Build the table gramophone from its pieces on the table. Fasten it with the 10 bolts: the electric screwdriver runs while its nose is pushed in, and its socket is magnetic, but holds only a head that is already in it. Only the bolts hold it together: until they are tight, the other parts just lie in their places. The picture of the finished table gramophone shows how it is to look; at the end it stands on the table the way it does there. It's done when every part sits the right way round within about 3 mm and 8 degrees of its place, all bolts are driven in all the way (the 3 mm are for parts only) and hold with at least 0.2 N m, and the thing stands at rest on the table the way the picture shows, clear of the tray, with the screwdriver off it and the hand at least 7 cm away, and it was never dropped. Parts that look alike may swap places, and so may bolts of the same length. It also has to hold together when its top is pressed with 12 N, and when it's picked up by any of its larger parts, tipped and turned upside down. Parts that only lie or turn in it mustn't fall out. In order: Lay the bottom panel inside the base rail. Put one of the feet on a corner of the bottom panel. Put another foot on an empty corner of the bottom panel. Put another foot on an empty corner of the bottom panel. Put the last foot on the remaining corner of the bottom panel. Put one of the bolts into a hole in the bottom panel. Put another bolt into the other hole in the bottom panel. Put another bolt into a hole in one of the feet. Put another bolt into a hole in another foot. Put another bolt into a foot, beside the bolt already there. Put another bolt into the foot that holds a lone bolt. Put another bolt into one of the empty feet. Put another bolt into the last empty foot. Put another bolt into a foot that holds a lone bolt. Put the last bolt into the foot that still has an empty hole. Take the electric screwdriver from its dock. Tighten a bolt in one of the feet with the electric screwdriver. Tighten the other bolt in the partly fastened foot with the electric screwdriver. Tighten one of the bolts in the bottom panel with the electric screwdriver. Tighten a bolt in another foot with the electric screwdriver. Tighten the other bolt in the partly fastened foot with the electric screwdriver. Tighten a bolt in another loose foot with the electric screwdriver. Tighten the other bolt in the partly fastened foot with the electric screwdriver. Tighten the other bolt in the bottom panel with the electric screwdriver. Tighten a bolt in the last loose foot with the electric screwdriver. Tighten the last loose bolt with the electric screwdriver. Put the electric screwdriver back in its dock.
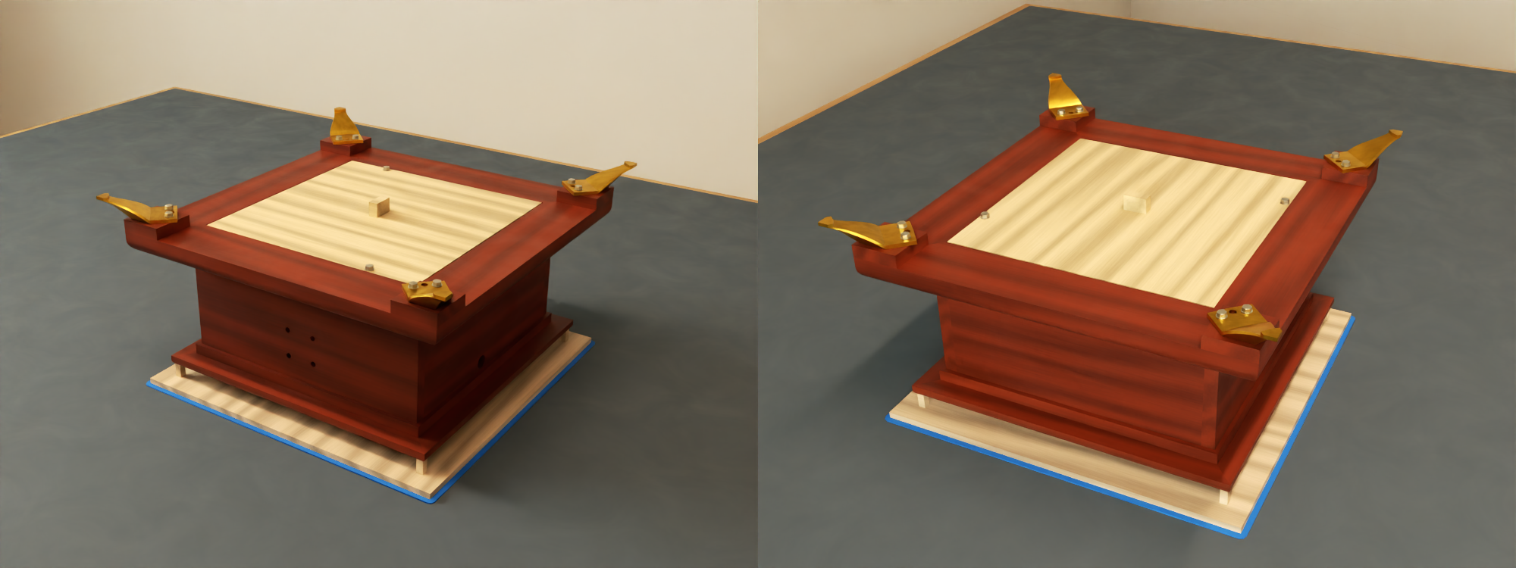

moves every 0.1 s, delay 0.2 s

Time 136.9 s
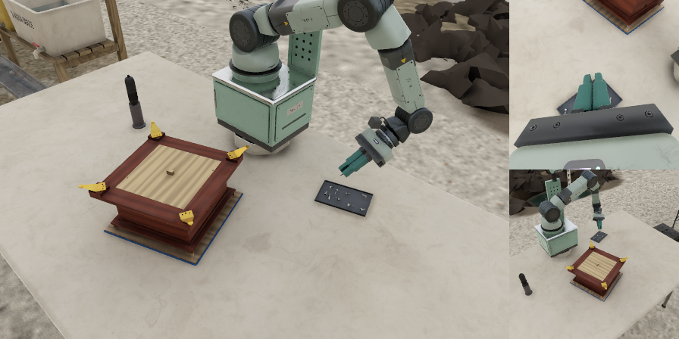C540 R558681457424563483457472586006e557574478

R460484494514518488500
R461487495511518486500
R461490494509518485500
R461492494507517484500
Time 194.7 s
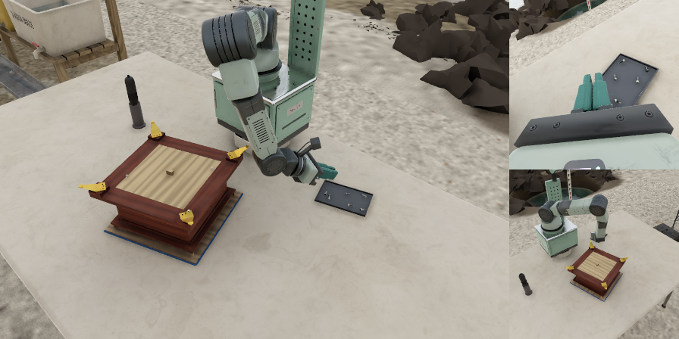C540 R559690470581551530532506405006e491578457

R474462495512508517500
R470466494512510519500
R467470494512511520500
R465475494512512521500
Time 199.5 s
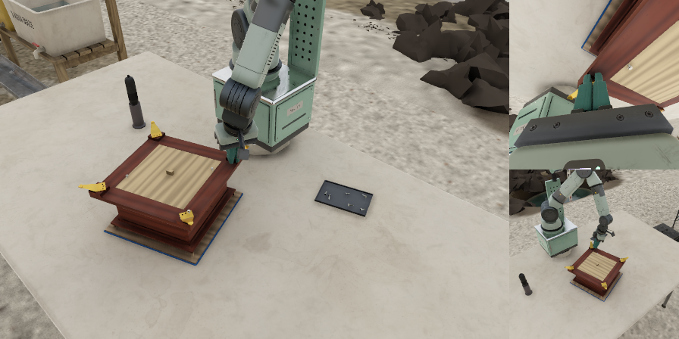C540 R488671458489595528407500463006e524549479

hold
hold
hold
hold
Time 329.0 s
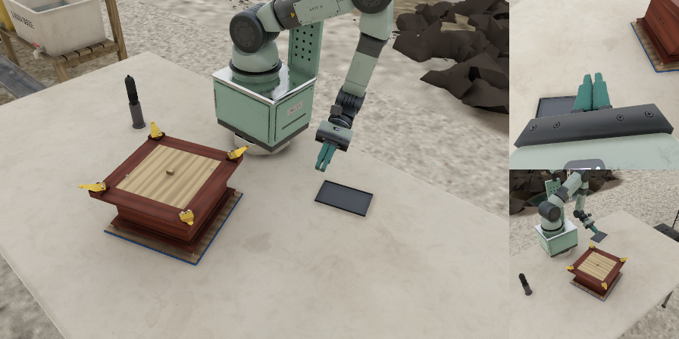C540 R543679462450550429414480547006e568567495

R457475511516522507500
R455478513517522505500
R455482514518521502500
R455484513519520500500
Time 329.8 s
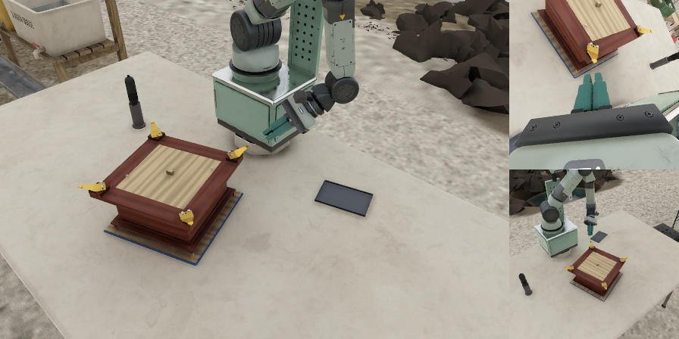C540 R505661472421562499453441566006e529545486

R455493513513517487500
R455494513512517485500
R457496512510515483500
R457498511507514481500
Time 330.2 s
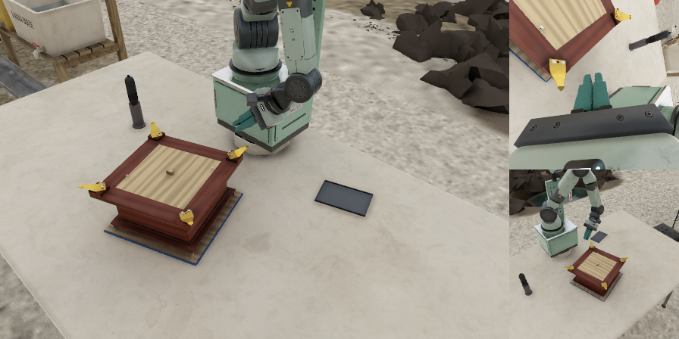C540 R486657477438571533459434564006e507540487

R456500510504514480500
R457501509501513480500
R458502508498512480500
R456503506495512480500
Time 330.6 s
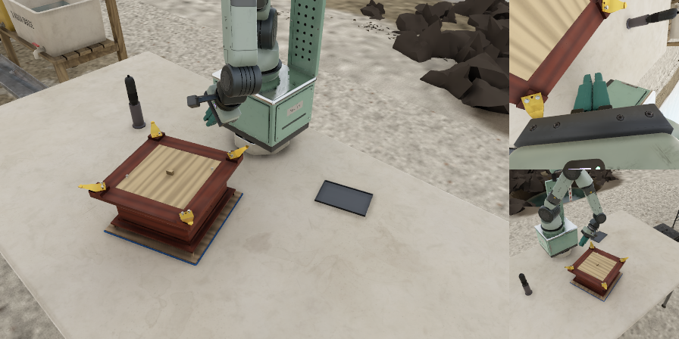C540 R467656482469580551455441567006e487538492

R456505505492512481500e458506516
R456506504488511482500
R458509502484510483500
R460512501481509486500
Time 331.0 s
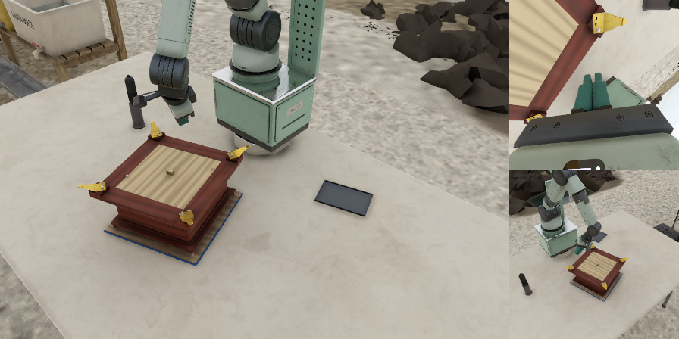C540 R448658484504589545454461580006e468540500

R463515501481508490500
R471518500484507494500
R483517500489504497500
R493511500494502499500e485507511
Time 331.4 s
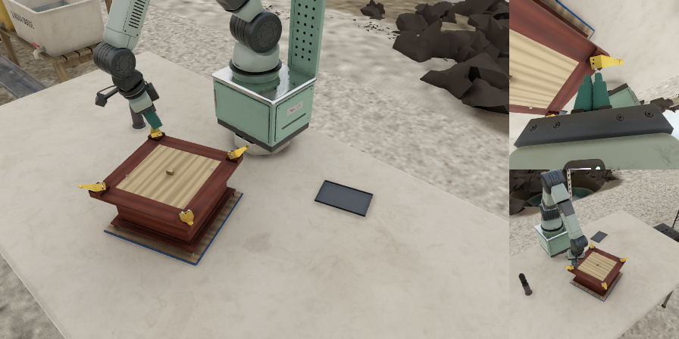C540 R431664484526595519461493592006e451545510

R498506500
hold
hold
hold
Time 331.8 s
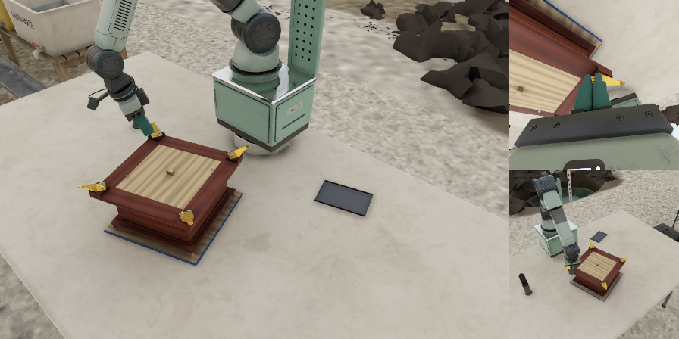C540 R428668484528595511464500593006e447547513

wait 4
R501502500
R501504500e494504503
R501505500
R500504500e494504504
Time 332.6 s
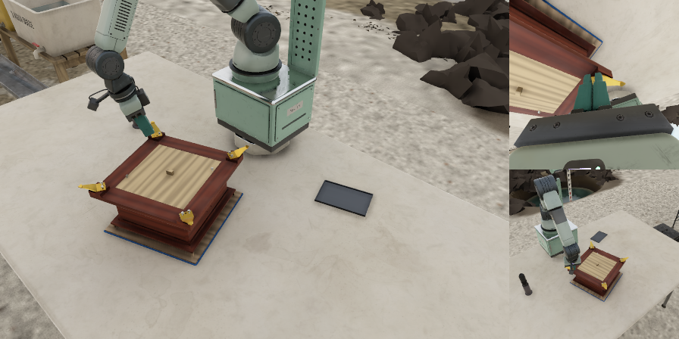C540 R428669484528595511464500593006e446548513

R500504500
R500503500
R500503500
R500504500
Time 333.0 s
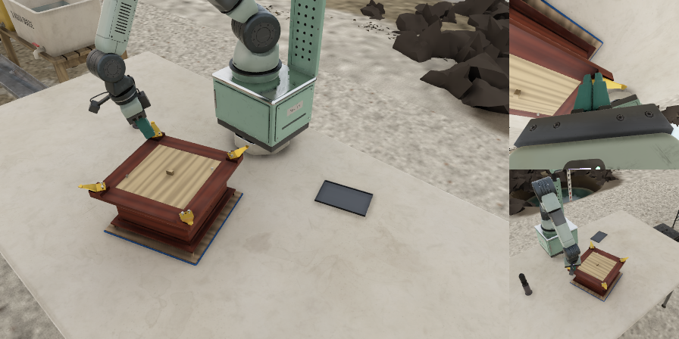C540 R428671484528595511464500593006e444549514

hold
hold
hold
hold
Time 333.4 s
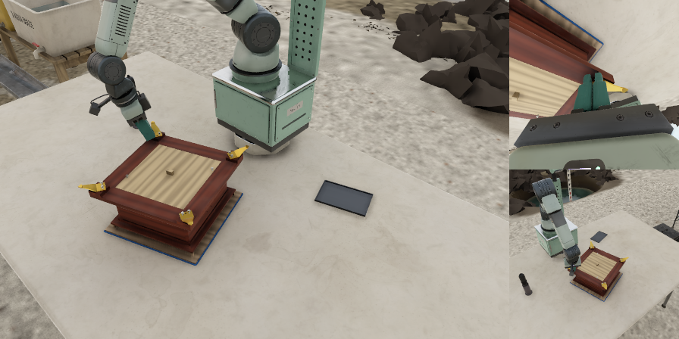C540 R428672484528595511464500593006e444550514

hold
hold
hold
hold
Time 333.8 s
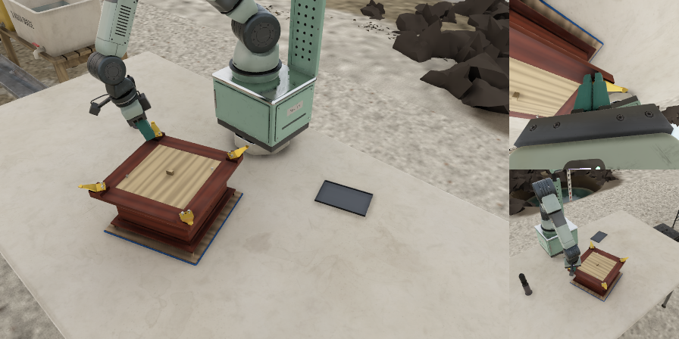C540 R428672484528595511464500593006e444550514

hold
hold
hold
hold
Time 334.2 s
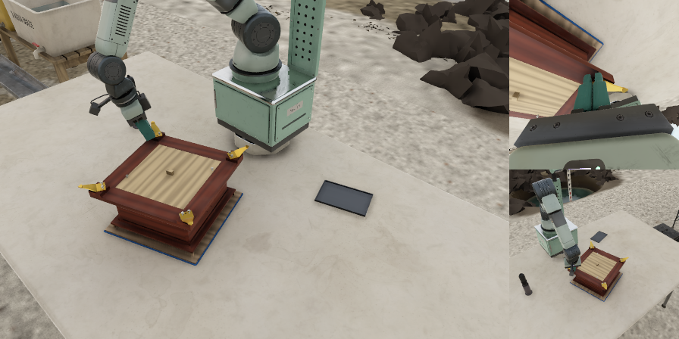C540 R428672484528595511464500593006e444550514

hold
hold
hold
hold
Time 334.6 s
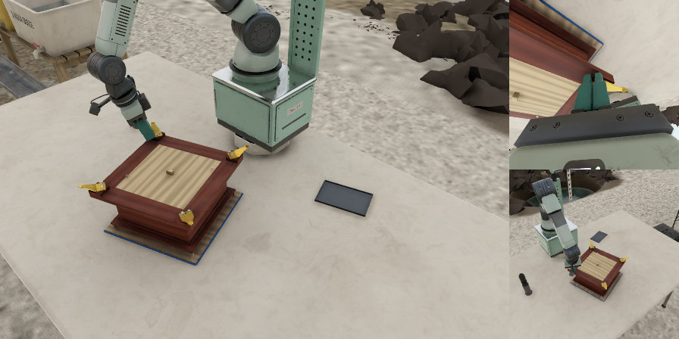C540 R428672484528595511464500593006e444550514

hold
hold
hold
hold
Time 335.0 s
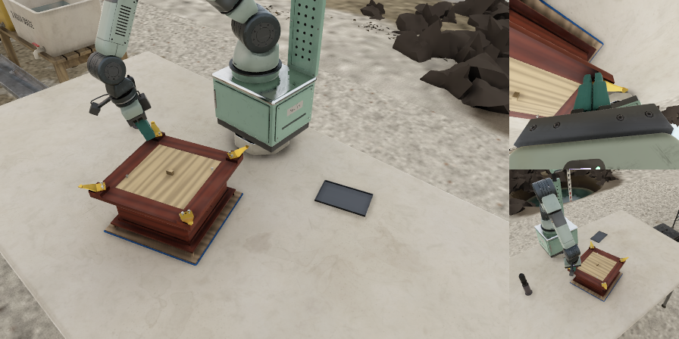C540 R428672484528595511464500593006e444550514

hold
hold
hold
hold
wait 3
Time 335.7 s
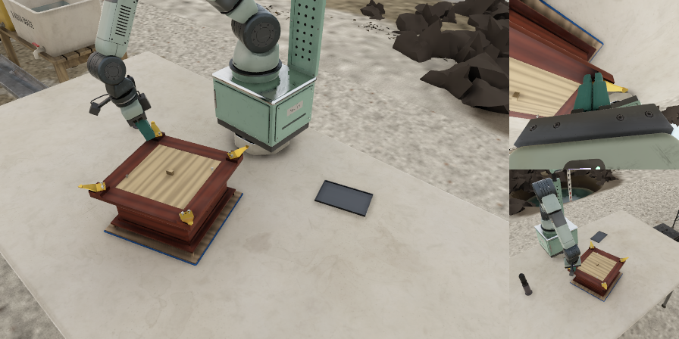C540 R428672484528595511464500593006e444550514

hold
hold
hold
hold
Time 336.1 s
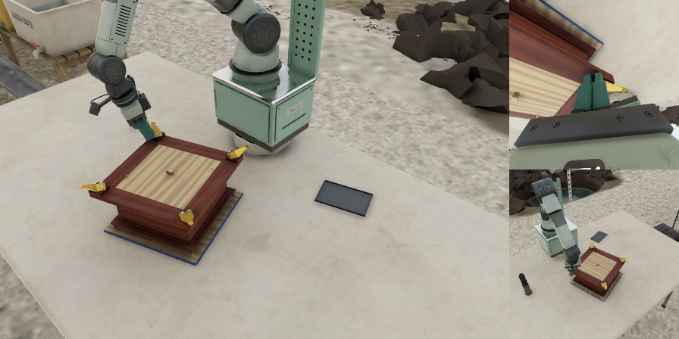C540 R428672484528595511464500593006e444550514

hold
hold
hold
hold
hold
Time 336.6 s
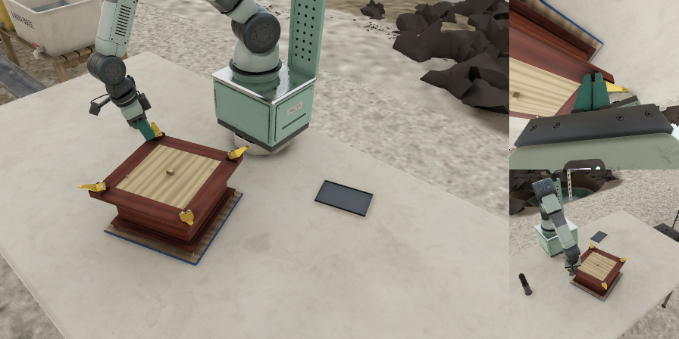C540 R428672484528595511464500593006e444550514

hold
hold
hold
hold
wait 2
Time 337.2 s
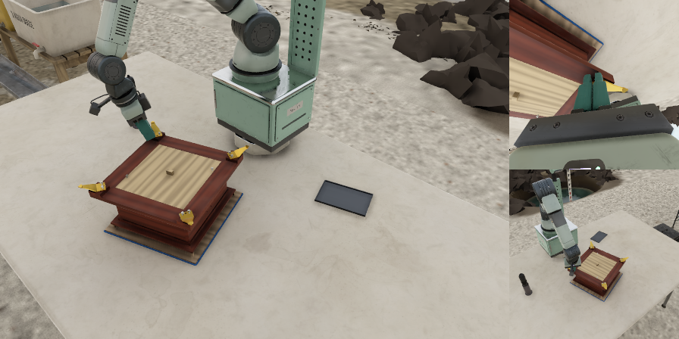C540 R428672484528595511464500593006e444550514

hold
hold
hold
hold
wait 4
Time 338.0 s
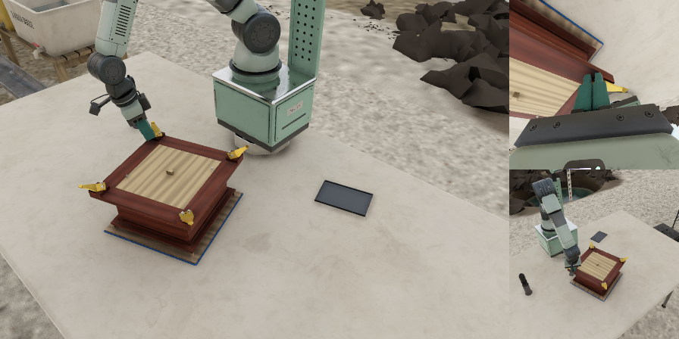C540 R428672484528595511464500593006e444550514

hold
hold
hold
hold
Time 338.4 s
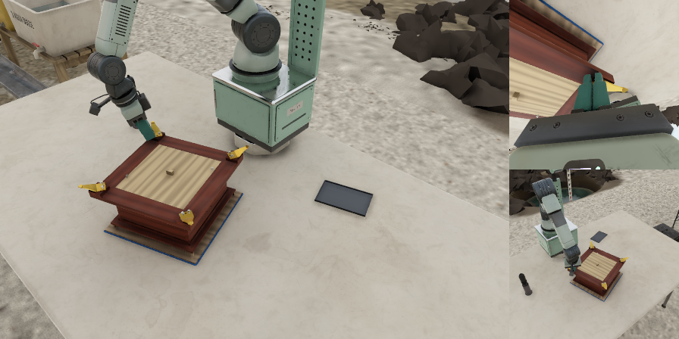C540 R428672484528595511464500593006e444550514

hold
R500500500500500500514
R500500500500500500505
hold
R500501501
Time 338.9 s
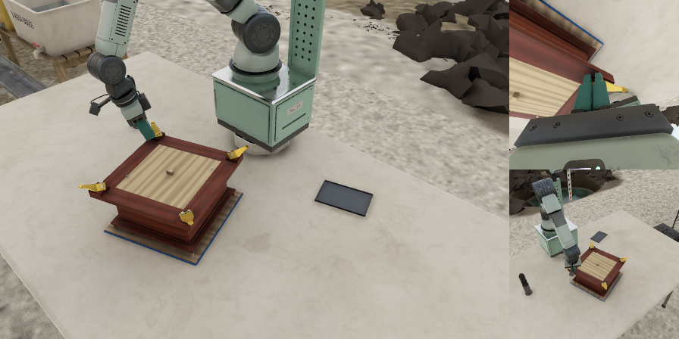C540 R428672484528595511464500593010e444550514

R500501501
hold
R500499500
R500498500
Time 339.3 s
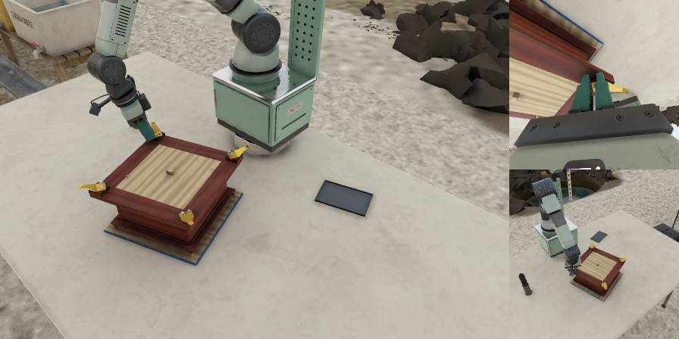C540 R429672484528595511464500593011e444550514

R500495500
R500492501
R497489509501504501540
R490488525501513503540
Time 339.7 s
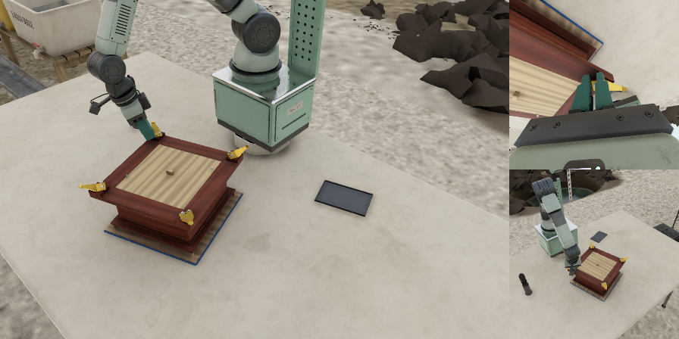C540 R428670484528595511464500593011e445549515

R484489537500519505540
R482490543500520506540
R481490545501520506528
R480489546501519505500
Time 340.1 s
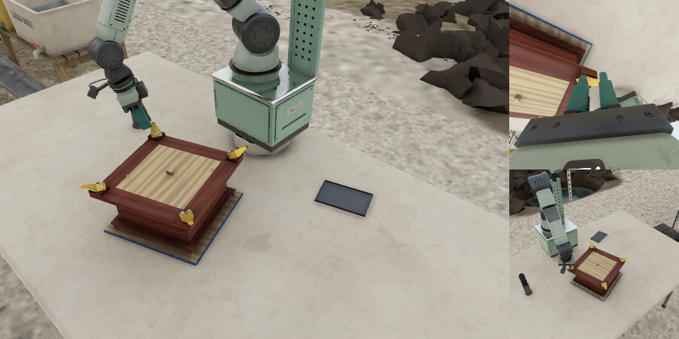C540 R424665496524597506483498599035e449543524

R481490546501519505500
R481492545501518505500
R481492547502518505500
R481493547502518505500
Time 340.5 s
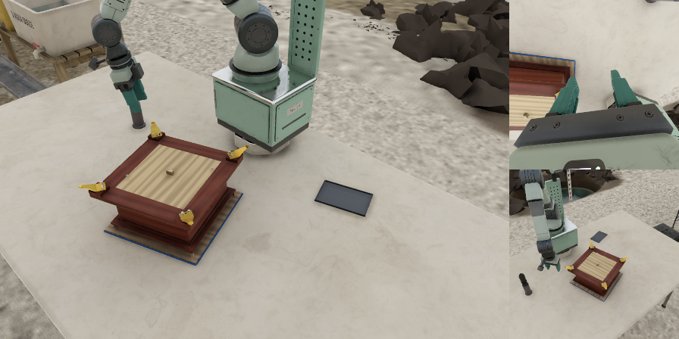C540 R415661516517598501512497599056e452539534

R481493545501518505500
R481491545501519505500
R481490547502520506500
R482491545502521506500
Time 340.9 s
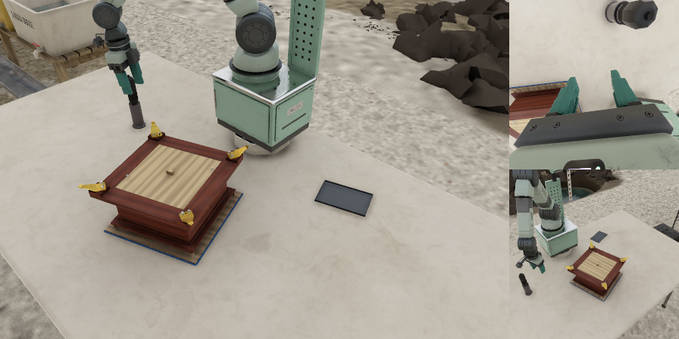C540 R407658536510599499539497592056e454537542

R485495538502519505500
R490502527502514504500
R494506515501509503500
R497506506
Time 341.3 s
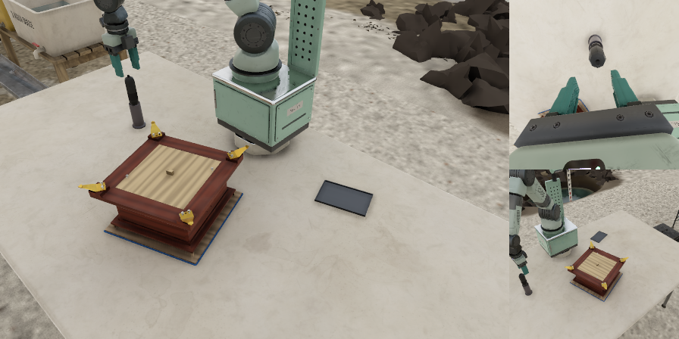C540 R400655554502600499564499577056e454537546

R499504501
R500502500
hold
hold
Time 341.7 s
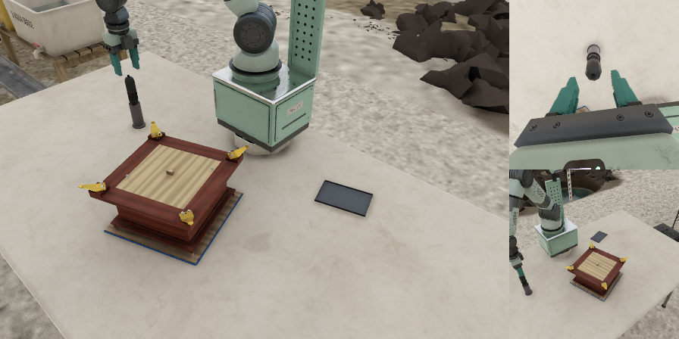C540 R398657556500600500568500573056e453538547

hold
hold
hold
hold
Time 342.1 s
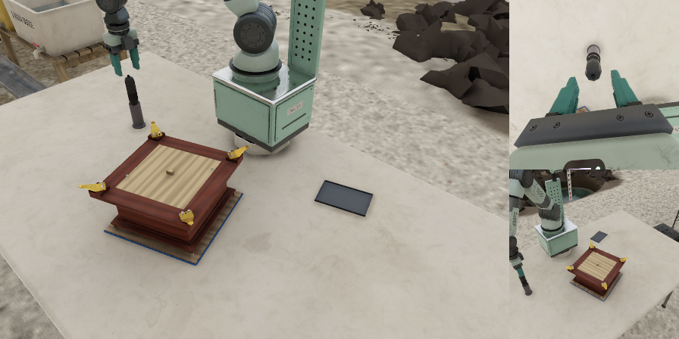C540 R398657556500600500568500573056e453538547

hold
hold
hold
hold
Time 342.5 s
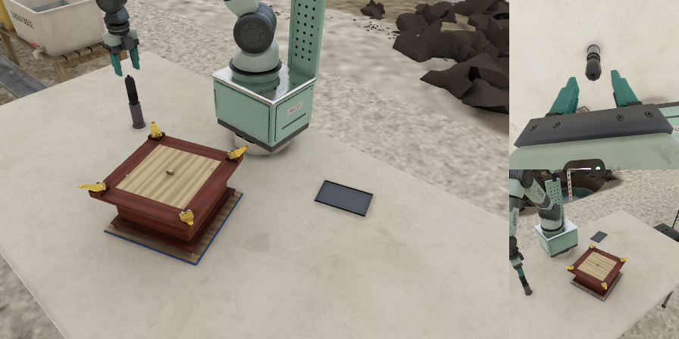C540 R399657556500600500568500573056e453538547

hold
hold
hold
hold
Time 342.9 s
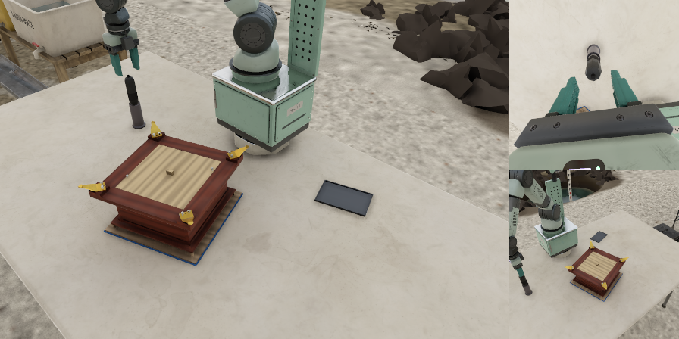C540 R399657556500600500568500573056e453538547

hold
hold
hold
hold
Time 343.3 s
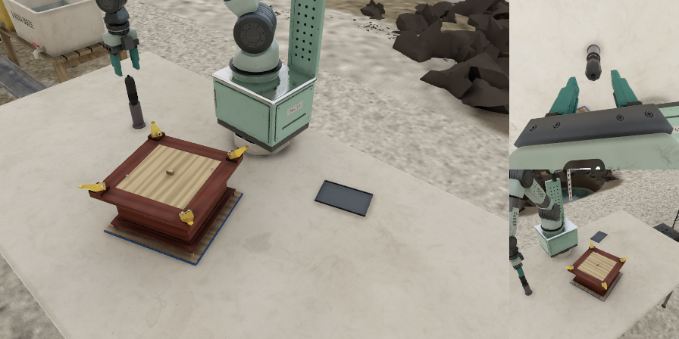C540 R398657556500600500568500573056e453538547

hold
hold
hold
hold
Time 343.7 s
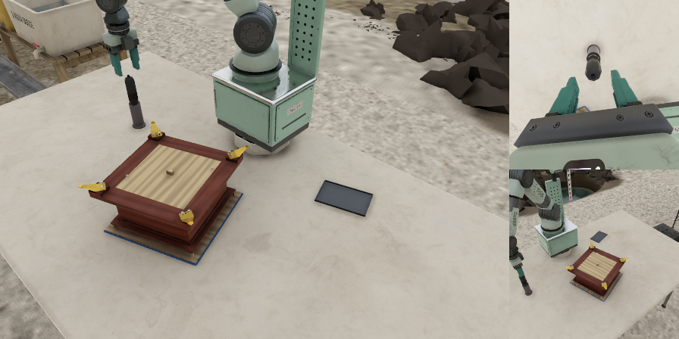C540 R399657556500600500568500573056e453538547

hold
hold
hold
hold
